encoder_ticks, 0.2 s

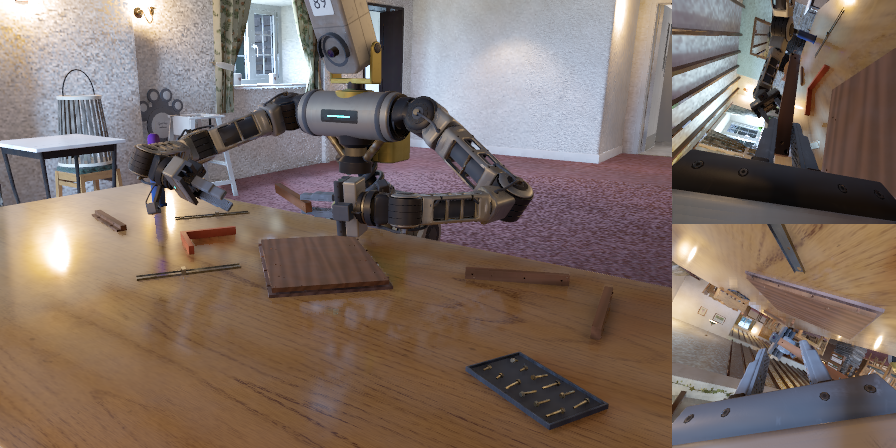R joints 71 22 -67 58 135 -75 57, 526 10 892, -23 91 -33, -66 -40 -64, 44. L joints 21 57 -26 101 145 -56 12, 439 169 889, 20 -98 -3, -9 2 -100, 19. Torso joints 283. Base. Camera 1310 906 1151, -77 -59 -26, -61 79 0
2854,2299,1289,2713,3588,1199,2698,44,2283,2699,1757,3194,3693,1407,2180,19,283,0,0,2048

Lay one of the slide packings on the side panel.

2828,2239,1335,2630,3611,1076,2485,44,2242,2685,1796,3205,3703,1381,2118,1,283,0,0,2048
